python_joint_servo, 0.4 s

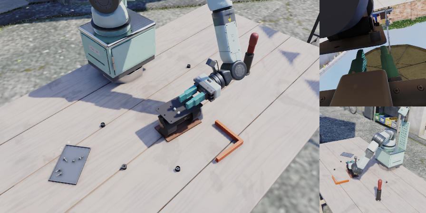R joints -37 74 -24 87 -39 78 -31, 446 -65 144, -18 -97 -17, 98 -18 0, 30. Camera 879 -612 814, -51 49 -71, 70 71 -1
arm.servo_j([-0.647, 1.290, -0.426, 1.513, -0.686, 1.369, -0.546])
arm.gripper.move(0.030)

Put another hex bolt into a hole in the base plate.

arm.servo_j([-0.452, 1.165, -0.418, 1.592, -0.596, 1.252, -0.588])
